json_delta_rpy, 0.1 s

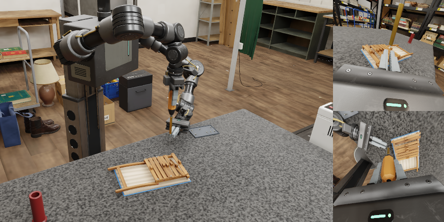R 489 -103 284, -2 -2 -100, 73 -69 0, 31. L 486 -78 101, 18 -98 0, -98 -18 0, 6. Base. Camera 1020 -1185 829, -41 80 -44, 88 48 5

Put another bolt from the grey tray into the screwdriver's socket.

{"right": {"position": {"x": 3.8, "y": -8.2, "z": 0.9}, "grip": 0.00}, "left": {"position": {"x": 1.8, "y": 12.0, "z": -2.2}, "rotation": {"roll": 2.8, "pitch": 0.6, "yaw": 2.3}, "grip": 0.07}}
